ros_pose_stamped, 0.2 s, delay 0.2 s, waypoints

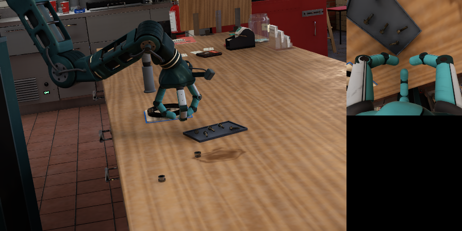R 508 36 811, 0 1 -100, -51 -86 -1, 27, tips 0 -22 136, 19 11 136, -19 11 137. Base. Camera 995 -1219 1194, -36 89 -27, 93 35 -11
pose: {position: {x: 0.5081, y: 0.0362, z: 0.8108}, orientation: {x: -0.964, y: 0.264, z: 0.002, w: 0.004}}
gripper: {position: 0.0270}
thumb: {thumb_x: 0.0000, thumb_y: -0.0218, thumb_z: 0.1360}
index: {index_x: 0.0187, index_y: 0.0108, index_z: 0.1362}
middle: {middle_x: -0.0190, middle_y: 0.0110, middle_z: 0.1368}
base: {forward: 0.0000, left: 0.0000, turn_left: 0.000}

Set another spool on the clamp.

pose: {position: {x: 0.5616, y: -0.0506, z: 0.8008}, orientation: {x: -0.956, y: 0.292, z: -0.003, w: -0.001}}
gripper: {position: 0.0271}
thumb: {thumb_x: 0.0000, thumb_y: -0.0226, thumb_z: 0.1360}
index: {index_x: 0.0186, index_y: 0.0104, index_z: 0.1361}
middle: {middle_x: -0.0190, middle_y: 0.0105, middle_z: 0.1366}
